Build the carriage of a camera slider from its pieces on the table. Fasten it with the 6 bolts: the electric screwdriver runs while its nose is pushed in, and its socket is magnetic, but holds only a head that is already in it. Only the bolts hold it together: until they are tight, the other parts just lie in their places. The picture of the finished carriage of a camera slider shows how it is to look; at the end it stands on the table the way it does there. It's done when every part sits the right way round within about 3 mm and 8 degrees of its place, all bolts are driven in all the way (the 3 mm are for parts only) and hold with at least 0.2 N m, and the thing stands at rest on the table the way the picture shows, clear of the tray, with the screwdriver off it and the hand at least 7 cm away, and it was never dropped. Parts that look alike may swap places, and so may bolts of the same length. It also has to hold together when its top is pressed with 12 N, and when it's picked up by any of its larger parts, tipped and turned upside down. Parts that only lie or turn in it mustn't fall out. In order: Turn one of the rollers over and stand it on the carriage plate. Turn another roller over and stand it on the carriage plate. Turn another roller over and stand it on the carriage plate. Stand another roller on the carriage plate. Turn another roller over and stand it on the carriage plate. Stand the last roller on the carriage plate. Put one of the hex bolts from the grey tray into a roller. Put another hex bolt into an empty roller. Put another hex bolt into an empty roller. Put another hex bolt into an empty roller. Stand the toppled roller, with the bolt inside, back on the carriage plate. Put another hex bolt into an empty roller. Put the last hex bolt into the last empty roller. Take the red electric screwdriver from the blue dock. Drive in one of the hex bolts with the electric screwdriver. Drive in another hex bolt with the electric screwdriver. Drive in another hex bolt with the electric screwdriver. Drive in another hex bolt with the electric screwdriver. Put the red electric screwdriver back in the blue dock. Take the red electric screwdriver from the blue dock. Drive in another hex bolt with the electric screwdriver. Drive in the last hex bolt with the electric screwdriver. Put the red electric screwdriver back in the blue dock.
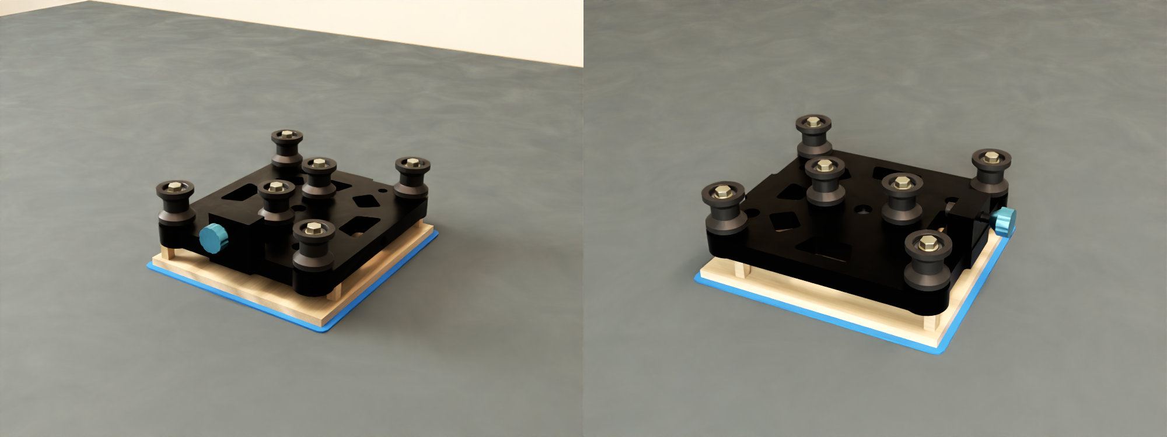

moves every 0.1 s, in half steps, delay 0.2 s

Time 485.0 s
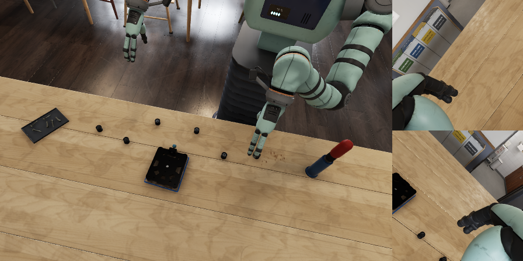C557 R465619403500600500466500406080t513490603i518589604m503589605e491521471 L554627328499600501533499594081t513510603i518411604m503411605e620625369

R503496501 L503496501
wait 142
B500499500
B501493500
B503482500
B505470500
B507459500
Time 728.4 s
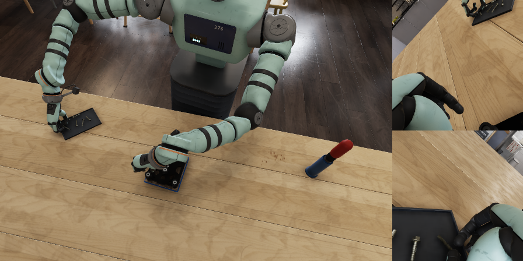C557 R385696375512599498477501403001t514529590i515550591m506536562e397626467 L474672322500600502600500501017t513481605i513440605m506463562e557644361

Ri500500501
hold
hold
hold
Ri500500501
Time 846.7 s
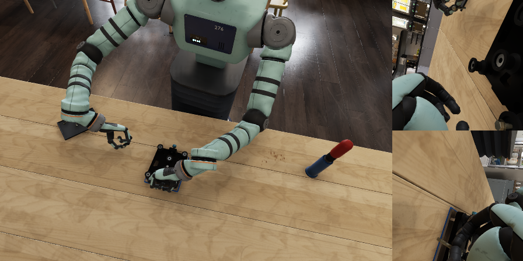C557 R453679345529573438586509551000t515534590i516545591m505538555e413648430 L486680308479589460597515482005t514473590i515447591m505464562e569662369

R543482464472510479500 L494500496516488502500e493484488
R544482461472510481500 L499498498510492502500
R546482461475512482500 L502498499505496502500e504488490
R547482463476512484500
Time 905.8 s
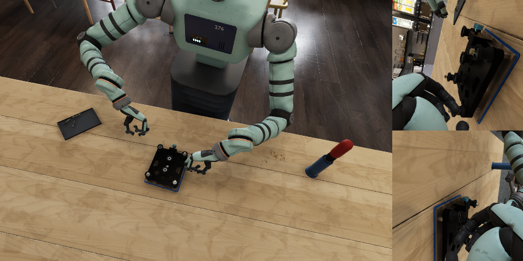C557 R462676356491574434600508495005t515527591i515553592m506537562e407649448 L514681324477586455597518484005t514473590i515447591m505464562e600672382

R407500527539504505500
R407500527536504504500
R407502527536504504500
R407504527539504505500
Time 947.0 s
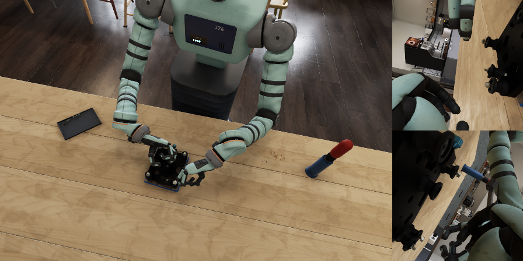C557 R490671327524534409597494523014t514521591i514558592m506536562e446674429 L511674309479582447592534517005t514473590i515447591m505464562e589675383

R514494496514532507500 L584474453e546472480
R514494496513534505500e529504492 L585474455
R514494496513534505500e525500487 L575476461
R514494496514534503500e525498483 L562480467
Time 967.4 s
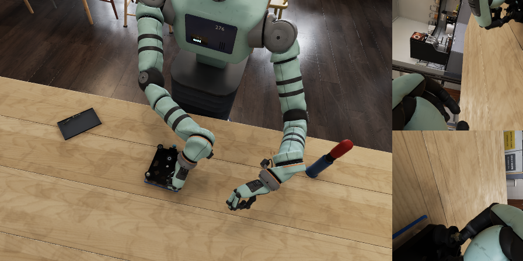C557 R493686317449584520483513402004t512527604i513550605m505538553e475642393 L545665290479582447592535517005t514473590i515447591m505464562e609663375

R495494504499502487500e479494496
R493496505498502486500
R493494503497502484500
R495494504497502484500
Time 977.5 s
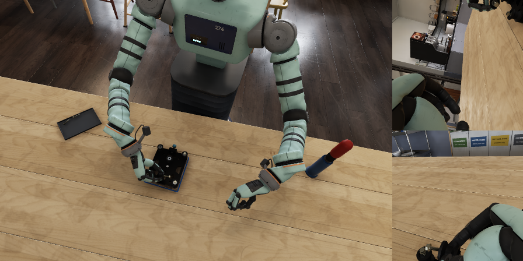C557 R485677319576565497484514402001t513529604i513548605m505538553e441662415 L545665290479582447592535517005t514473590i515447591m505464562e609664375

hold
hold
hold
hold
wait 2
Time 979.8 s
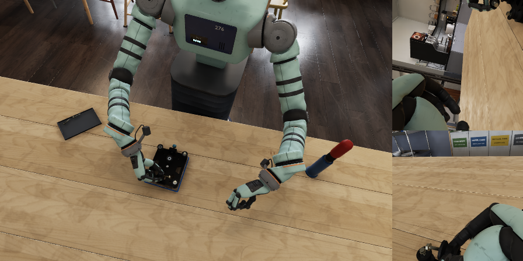C557 R485677319576565497484514402001t513529604i513548605m505538553e441662415 L545665290479582447592535517005t514473590i515447591m505464562e609664375

hold
hold
Rt501507498i501494498
hold
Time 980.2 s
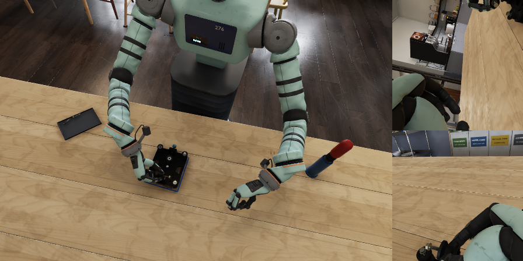C557 R485677319576565497484514402001t513529604i514547605m505538553e441662415 L545665290479582447592535517005t514473590i515447591m505464562e609664375

hold
hold
Ri501493498
hold
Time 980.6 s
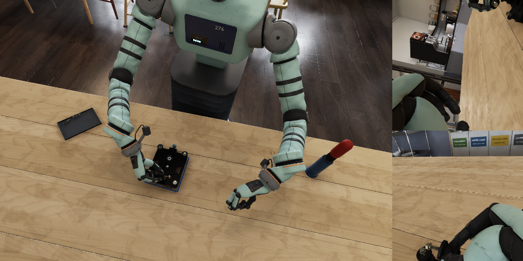C557 R485677319576565497484514402001t513529604i514547605m505538553e441662415 L545665290479582447592535517005t514473590i515447591m505464562e609664375

hold
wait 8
R500496504
R497496508
R490494517
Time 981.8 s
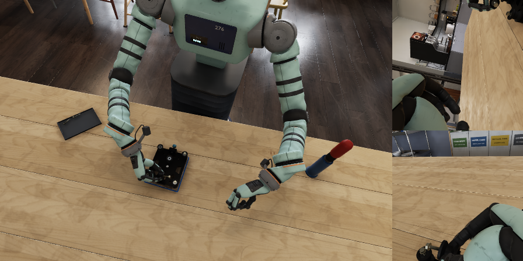C557 R485677319576565497484514402001t513529604i513547605m505538553e441662415 L545665290479582447592535517005t514473590i515447591m505464562e609664375

R484492533499500503500e489514524
R475494548497500503500
R466494558494500502500
R459498561495500504500
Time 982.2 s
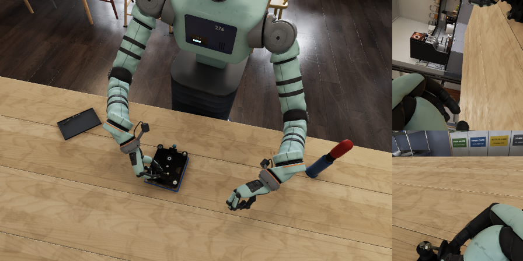C557 R483677323575566497484514402001t513529604i513547605m505538553e439664418 L545665290479582447592535517005t514473590i515447591m505464562e609664375

R454504561495500504500
R451510558495498504500
R448514557495498504500
R447516555495498504500
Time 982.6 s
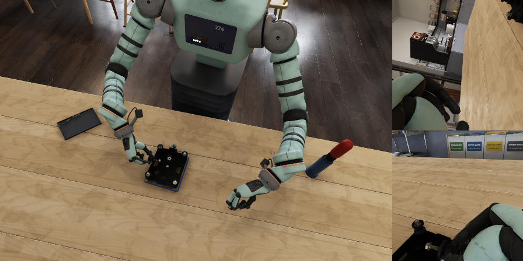C557 R475677335573568493483509402001t513529604i513547605m505538553e432668431 L545665290479582447592535517005t514473590i515447591m505464562e609664375

R450518556495498504500
R456520554495498504500e488508557
R461522547495500504500
R472524536497500503500
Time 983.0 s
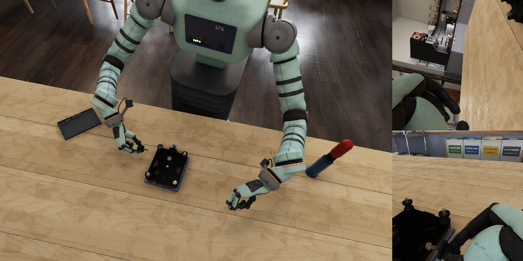C557 R463681347570571491483505402001t513529604i513547605m505538553e426669445 L545665290479582447592535517005t514473590i515447591m505464562e609664375

R483526522499500503500
R492526512
R498526505t500506498
R501522502
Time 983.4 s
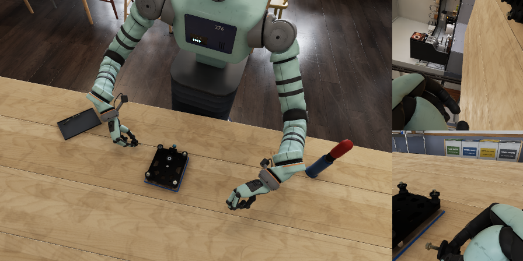C557 R457687354568572489483501401001t513529604i513547605m505538553e425671455 L545665290479582447592535517005t514473590i515447591m505464562e609664375

R501516502
R499512503
R501508502
R501504502
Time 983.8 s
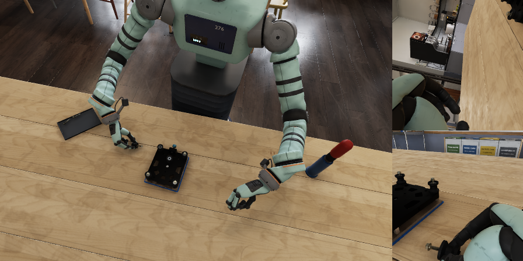C557 R457692355568572490483502401001t513529604i513547605m505538553e427673456 L545665290479582447592535517005t514473590i515447591m505464562e609664375

hold
R501498502
hold
R501498502t501507498
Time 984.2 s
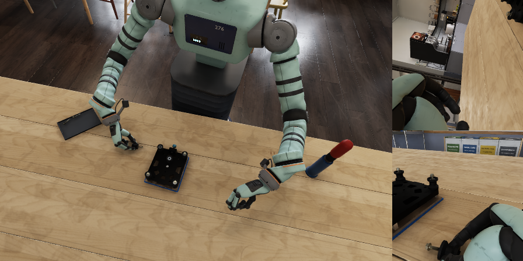C557 R457694355568572490483502401001t513529604i513547605m505538553e428673456 L545665290479582447592535517005t514473590i515447591m505464562e609664375

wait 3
Rt501504499i501496499
Rt500501500i500499500
Rt500499500i500501500
Rt500498500i500501500
Rt500498500i500502500
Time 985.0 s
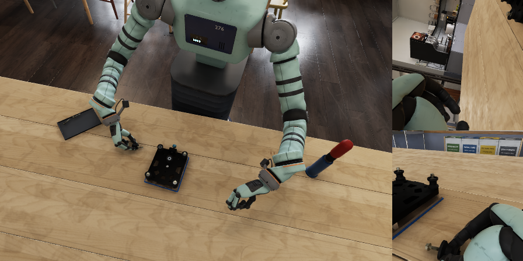C557 R457694355568572490483502401002t513528604i513548606m505538553e428673456 L545665290479582447592535517005t514473590i515447591m505464562e609664375

Rt500498500
Ri499502500
Ri499503500m500499504
Rm500499503
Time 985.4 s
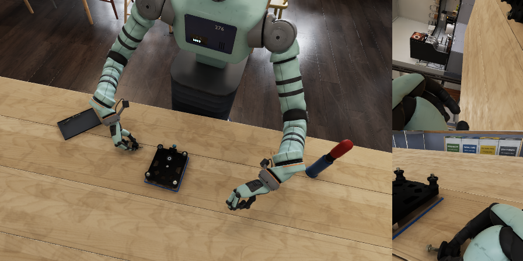C557 R457694355568572490483502401005t513526604i514550606m505538553e428673456 L545665290479582447592535517005t514473590i515447591m505464562e609664375

Ri500502500m500499506
Rt500496500i500505500m500500504
Rt500494500i500506500m500500504
Rm500501503
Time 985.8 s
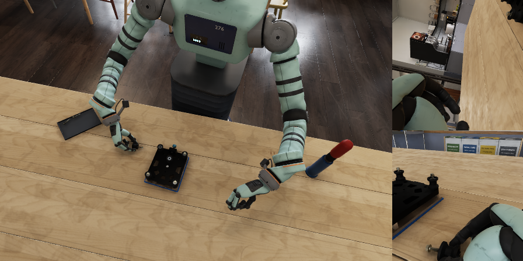C557 R457694355568572490483502401006t513525604i513553606m505536558e428673456 L545665290479582447592535517005t514473590i515447591m505464562e609664375

Rm500500502
Rm500500502
hold
Rt500496501i500504500
hold
Rt500497500
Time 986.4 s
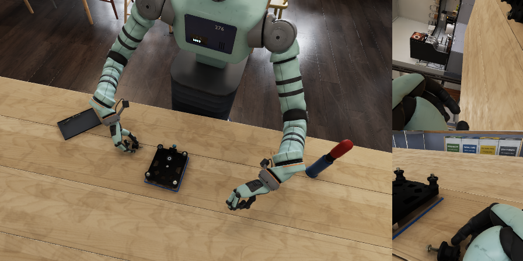C557 R457694355568572490483502401015t512520604i513559606m505537562e428673456 L545665290479582447592535517005t514473590i515447591m505464562e609664375

hold
hold
hold
R501494502
R501490502
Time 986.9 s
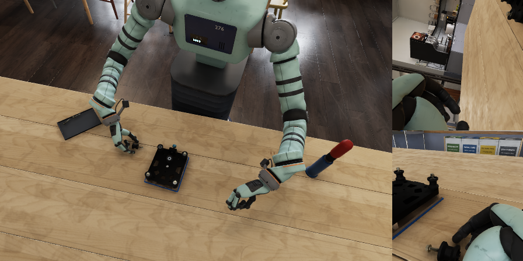C557 R457694355568572490483502401021t512516604i513562606m505537562e428673456 L545665290479582447592535517005t514473590i515447591m505464562e609664375

R501482502
R501470502
R501460502
R501458502e490490491
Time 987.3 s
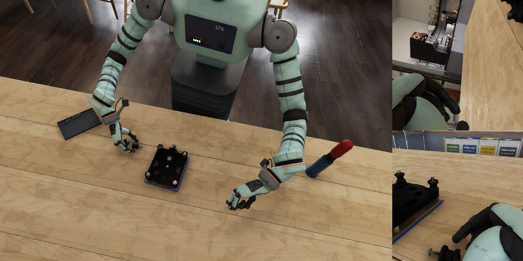C557 R457692355568572490483502401021t512516604i513563606m505537562e427673456 L545665290479582447592535517005t514473590i515447591m505464562e609664375

R501462502
R501472502
R501486502
R500494500
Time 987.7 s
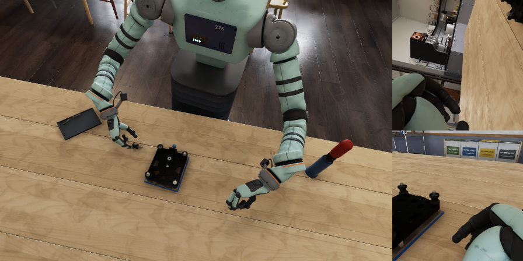C557 R457684355568572489483502401021t512516604i513563606m505537562e424670455 L545665290479582447592535517005t514473590i515447591m505464562e609663375

hold
R501496502
hold
hold
hold
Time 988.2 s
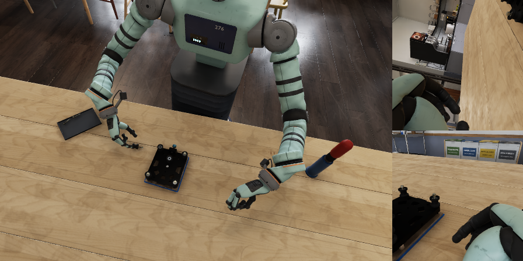C557 R457683355568572490483502401021t512516604i513563606m505537562e424670455 L545665290479582447592535517005t514473590i515447591m505464562e609664375

R501498502
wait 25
R501496502499498503500
R501494502501498506500
R501492502502496510500
R501488502503492516500
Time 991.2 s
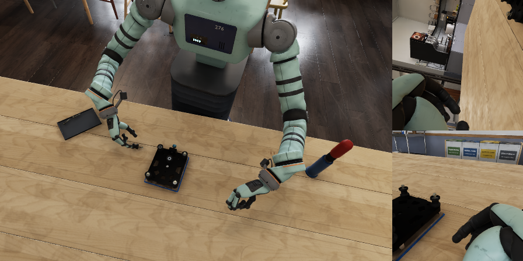C557 R457683355567573490484501401021t512516604i513563606m505537562e424670455 L545665290479582447592535517005t514473590i515447591m505464562e609664375

R498486501501488523500
R498486501501486528500
R500484500502486530500
R501482502503486532500
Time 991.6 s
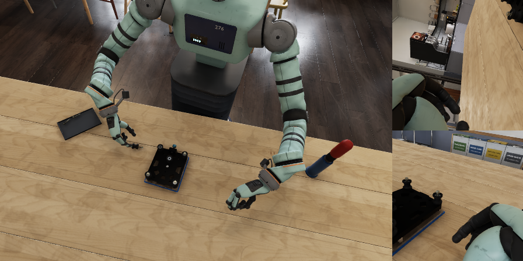C557 R456682355559581494489501401021t512516604i513563606m505537562e421666452 L545665290479582447592535517005t514473590i515447591m505464562e609664375

R501482502501486532500
R501484502501486532500e492482471
R502484504498484531500
R501484502498484531500
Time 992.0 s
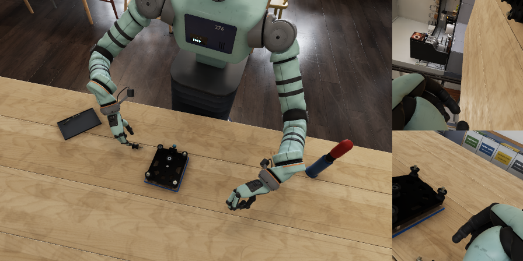C557 R456679355539592501499501400021t512516604i513563606m505537562e416661446 L545665290479582447592535517005t514473590i515447591m505464562e609664375

R501484502498486531500
R502486504497488528500
R502488504497488523500
R501490502497490519500
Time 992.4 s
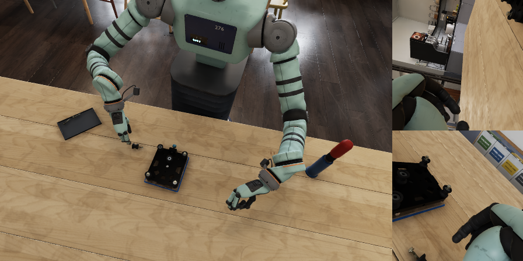C557 R455676355515599503511501401021t512516604i513563606m505537562e415657441 L545665290479582447592535517005t514473590i515447591m505464562e609664375

R501492502498494512500
R501494502499498507500
hold
hold
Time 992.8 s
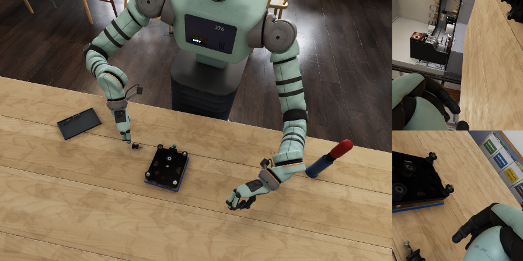C557 R455674355501600501518501402021t512516604i513563606m505537562e414654439 L545665290479582447592535517005t514473590i515447591m505464562e609664375

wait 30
R501498502499502503500
R503502501498504510500
R505506502498506516500
R506510504497510523500
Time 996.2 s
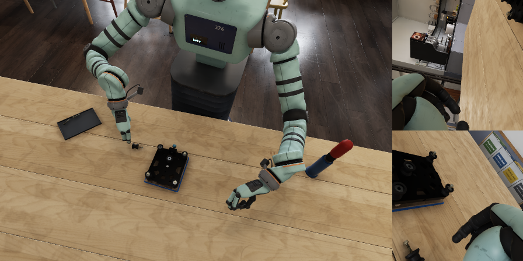C557 R455675355499600500517501401021t512516604i513563606m505537562e414654438 L545665290479582447592535517005t514473590i515447591m505464562e609664375

R508514503497514528500
R512516502497516529500
R511516500496516532500
R511516500497514534500
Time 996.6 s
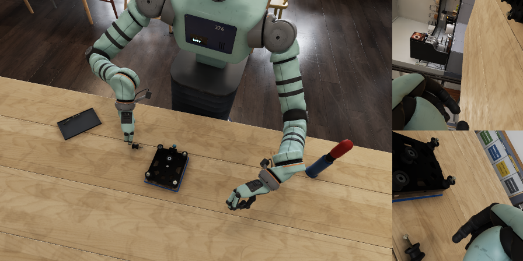C557 R455677355486599499511501401021t512516604i513563606m505537562e417656435 L545665290479582447592535517005t514473590i515447591m505464562e609664375

R511516500499514533500
R509518501501516532500
R509518501503516532500
R509520501503512527500
